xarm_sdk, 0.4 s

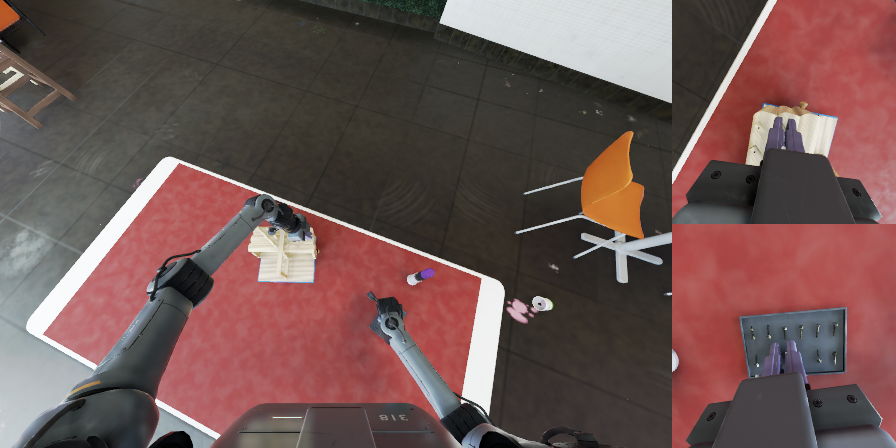R 195 -227 24, -15 -23 -96, -84 55 0, 10. L 505 114 178, 0 -31 -95, -100 0 -1, 6. Base. Head 0 69. Camera 216 0 1050, 36 0 -93, 0 -100 0
right.set_servo_cartesian([194.6, -227.5, 24.3, -179.9, -15.7, -123.3])
right.set_gripper_position(89)
left.set_servo_cartesian([504.7, 113.6, 178.0, -179.7, -18.2, -90.2])
left.set_gripper_position(56)
base.move(0.0, 0.0, 0.0)
head.move(-0.1, 68.7)

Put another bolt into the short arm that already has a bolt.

right.set_servo_cartesian([194.6, -227.4, 22.8, -179.9, -15.7, -123.3])
right.set_gripper_position(90)
left.set_servo_cartesian([503.8, 113.8, 175.2, -179.7, -18.2, -90.2])
left.set_gripper_position(1)
base.move(0.1, 0.0, 0.0)
head.move(0.0, 68.7)
